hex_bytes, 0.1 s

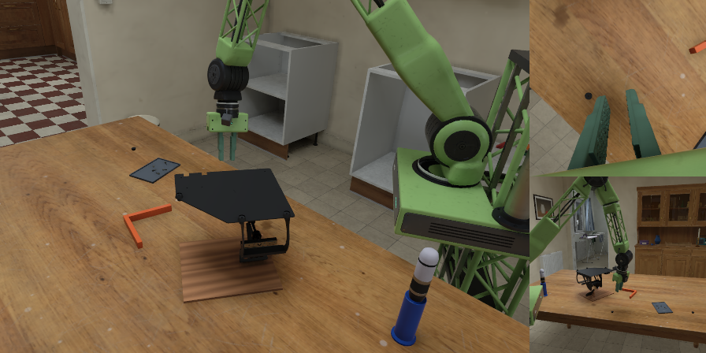R -84 518 1022, 1 96 -27, -95 -7 -30, 22. Base. Camera 643, 3 48 88, 100 -5 0

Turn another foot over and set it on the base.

7E57718A1834763774C9B800800800
